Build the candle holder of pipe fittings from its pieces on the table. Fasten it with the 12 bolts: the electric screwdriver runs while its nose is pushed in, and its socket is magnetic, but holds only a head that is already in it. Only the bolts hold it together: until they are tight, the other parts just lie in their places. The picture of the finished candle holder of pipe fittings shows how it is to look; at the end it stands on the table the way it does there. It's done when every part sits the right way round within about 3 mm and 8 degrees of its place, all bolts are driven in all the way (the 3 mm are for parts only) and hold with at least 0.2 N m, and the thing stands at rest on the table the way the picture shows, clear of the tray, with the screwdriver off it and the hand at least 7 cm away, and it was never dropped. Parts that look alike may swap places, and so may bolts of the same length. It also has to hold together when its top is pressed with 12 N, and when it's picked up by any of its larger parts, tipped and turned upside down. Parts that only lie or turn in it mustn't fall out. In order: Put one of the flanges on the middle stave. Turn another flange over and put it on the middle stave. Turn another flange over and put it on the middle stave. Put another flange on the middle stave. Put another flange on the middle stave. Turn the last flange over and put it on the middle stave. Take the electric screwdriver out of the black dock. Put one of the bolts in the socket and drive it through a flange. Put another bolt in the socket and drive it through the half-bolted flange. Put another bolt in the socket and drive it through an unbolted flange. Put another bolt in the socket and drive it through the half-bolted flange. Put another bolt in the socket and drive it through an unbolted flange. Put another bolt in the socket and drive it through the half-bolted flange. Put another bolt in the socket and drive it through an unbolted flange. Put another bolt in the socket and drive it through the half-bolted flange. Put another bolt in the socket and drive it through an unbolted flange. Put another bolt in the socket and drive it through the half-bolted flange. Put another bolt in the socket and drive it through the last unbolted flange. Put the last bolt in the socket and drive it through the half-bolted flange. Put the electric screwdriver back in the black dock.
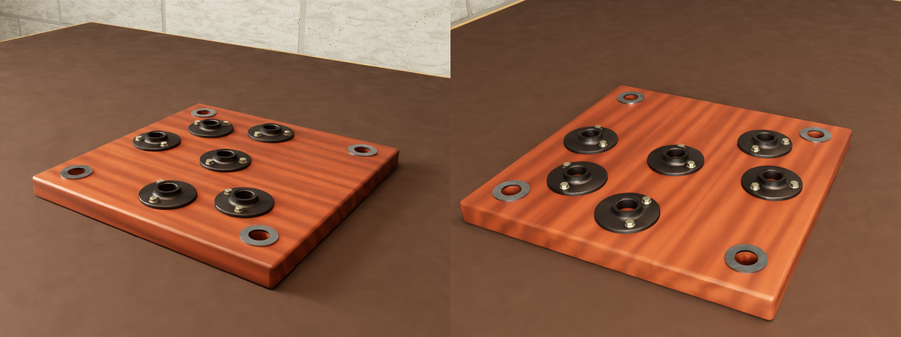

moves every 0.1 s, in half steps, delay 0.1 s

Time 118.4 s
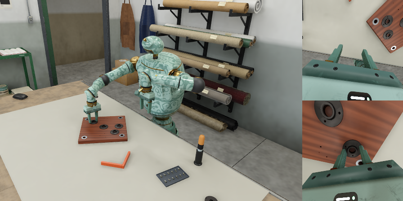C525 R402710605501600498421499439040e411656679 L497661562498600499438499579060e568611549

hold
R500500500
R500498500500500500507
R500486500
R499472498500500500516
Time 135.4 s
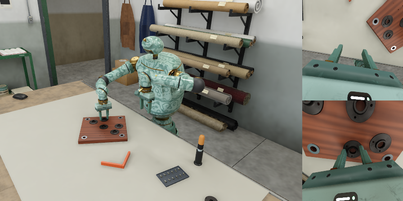C525 R420710616501600498413500451040e409661688 L497661562498600499438499579060e568611549

R501498502500500500507
R499486503
R498472501500500500514
R500462500
R502458499500500500504
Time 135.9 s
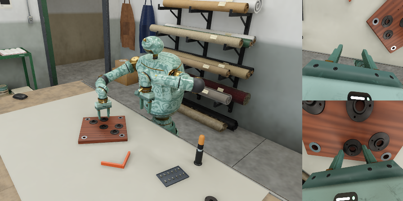C525 R420706616501600498413500451056e407658687 L497661562498600499438499579060e568611549

R502464499
R500474500
R500486500
R500494500
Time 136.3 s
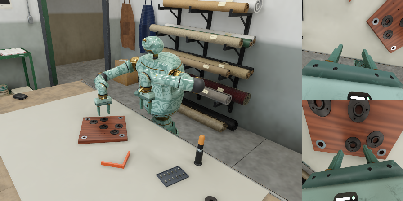C525 R420699616501600498413500451060e406654687 L497661562498600499438499579060e568611549

hold
hold
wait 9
B500505502
B501515508
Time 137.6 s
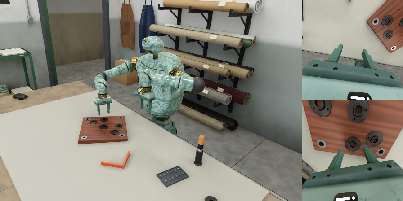C525 R420699616501600498413500451060e406653687 L497661562498600499438500579060e568611549

R503498498 B502527514
B502538519
B502546523
B502551526
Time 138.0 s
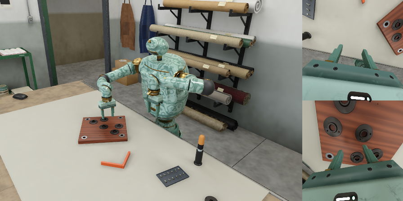C525 R432699599501600498415500447060e413653673 L512661550499600499434500576060e580611542

B502551526
B502547524
B502540520
B501530515
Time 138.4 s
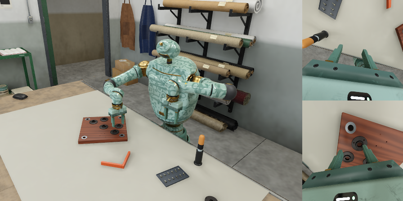C525 R453699575501600498420500441060e428653647 L536661532498600499429499570060e605611529

B501518509
B501509505
B503513507
B506527514
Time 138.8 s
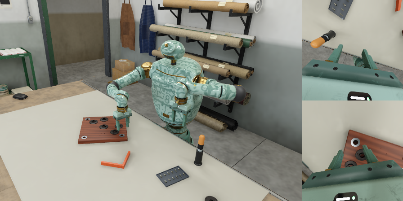C525 R460699566502600498421500438060e437653634 L545660526499600499427500568060e618611523

B507540521
B509548525
B510553527
B510552527
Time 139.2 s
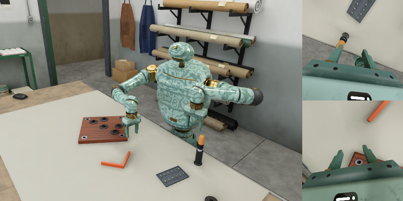C525 R478698546501600498426500433060e447653616 L566661510498600499423499563060e634611515

B509547525
B507538520
B505524513
B502511506
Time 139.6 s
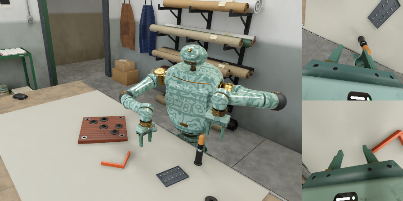C525 R499699524501600499430500428060e465653589 L589661495498600499418499558060e660611504

B503511505
B508522511
B512534518
B515544523
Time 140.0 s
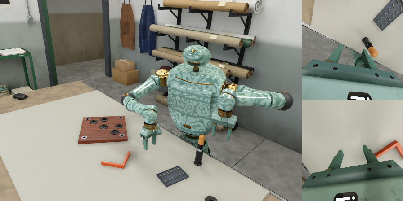C525 R508699514502600498433500426060e473653577 L599661488499600499416500555060e670611498

B517550526
B518551526
B517548525
B514540521
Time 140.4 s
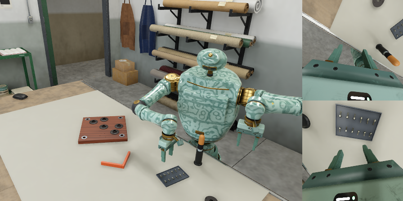C525 R533699490502600499439500421060e492653550 L625661471499600499412499548060e695611487

B510529515
B505515508
hold
hold
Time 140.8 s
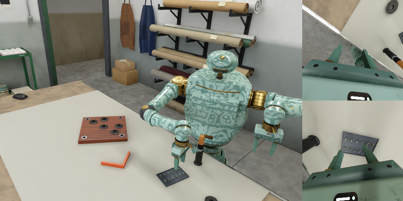C525 R542699482501600499441500419060e499653541 L635661466498600499411499545060e704611484

hold
hold
hold
hold
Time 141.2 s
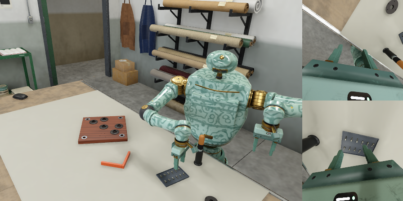C525 R542699482502600499441500419060e500653541 L634661466499600499411499545060e704611484

hold
hold
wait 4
R499498503500502500500 L498500501500500500504
R491490512500510500500 L487508494
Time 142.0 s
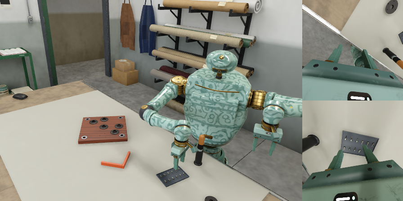C525 R541699482502600499441500419060e499653541 L634661466499600499411499545060e704611484

R481480523500522500500 L471518487
R466466536500538500500 L451530480
R453452550500552500500 L437540472
R446446559502558499500 L429546470
